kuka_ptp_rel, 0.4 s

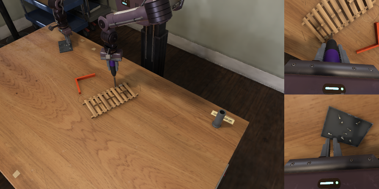R joints 48 98 -87 107 -53 -6 -74, 271 -499 62, -2 -1 -100, -15 -99 2, 8. L joints 107 21 -118 116 -63 4 33, 377 58 176, 0 0 -100, 50 -86 0, 31. Torso joints 771. Base. Camera 994 727 964, -53 -40 -75, -61 79 1

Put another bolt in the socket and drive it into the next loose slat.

R: PTP_REL {A1 -2.46, A2 0.54, A3 2.42, A4 0.32, A5 -0.88, A6 -0.87, A7 -36.25}
R: GRIP(8.9)
L: PTP_REL {A1 0.52, A2 0.00, A3 -0.24, A4 0.21, A5 0.25, A6 0.33, A7 0.15}
L: GRIP(0.0)
SET_torso({t1 -1.6})
